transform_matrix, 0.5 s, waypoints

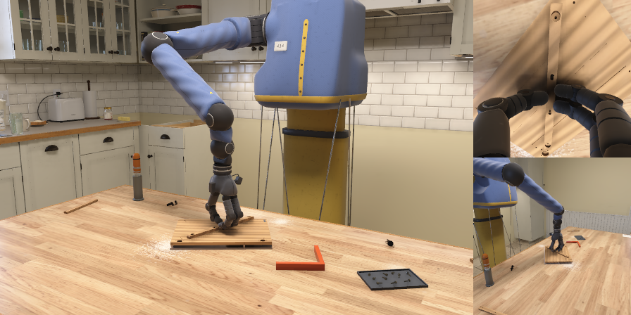R 719 26 37, 0 -1 -100, 29 96 -1, 8, tips 0 -18 159, 15 13 160, -15 13 160. Base. Camera 1829 785 523, -83 -53 -19, -54 84 0
matrix: -0.957 0.291 -0.003 0.719 0.291 0.957 -0.007 0.026 0.000 -0.008 -1.000 0.037; gripper: 0.008; thumb: 0.000 -0.018 0.159; index: 0.015 0.013 0.160; middle: -0.015 0.013 0.160
base: 0.000 0.000 0.000

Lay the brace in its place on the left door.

matrix: -0.957 0.291 -0.003 0.719 0.291 0.957 -0.007 0.024 0.001 -0.008 -1.000 0.037; gripper: 0.000; thumb: 0.000 -0.013 0.156; index: 0.015 0.009 0.157; middle: -0.015 0.010 0.159
